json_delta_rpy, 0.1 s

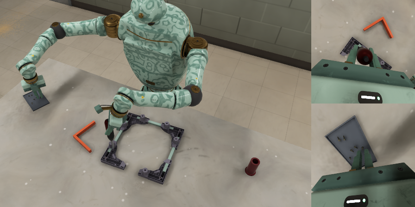R 547 -500 29, 0 0 -100, -77 63 0, 9. L 657 48 178, 22 -37 -90, -87 -50 -1, 32. Base. Camera 1201 548 1134, -60 -30 -74, -44 90 0

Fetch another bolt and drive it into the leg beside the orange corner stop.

{"right": {"position": {"x": 0.0, "y": 0.2, "z": -3.7}}, "left": {"position": {"x": 0.0, "y": 0.0, "z": -2.0}, "grip": 0.20}}
